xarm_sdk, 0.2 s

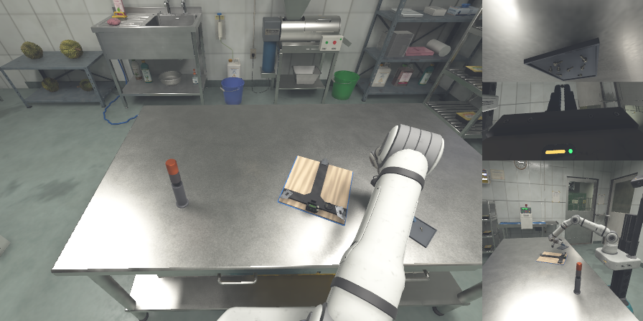R 448 -419 45, -77 -31 -56, 38 -93 -1, 6. Base. Head 0 43. Camera 7 150 731, 73 1 -69, 1 -100 0
arm.set_servo_cartesian([448.3, -419.2, 44.8, -178.8, 56.1, 23.1])
arm.set_gripper_position(49)
base.move(0.0, 0.0, 0.0)
head.move(0.5, 43.3)

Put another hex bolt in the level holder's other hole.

arm.set_servo_cartesian([456.2, -387.6, 56.0, -178.6, 47.4, 23.3])
arm.set_gripper_position(41)
base.move(-0.1, 0.0, 0.0)
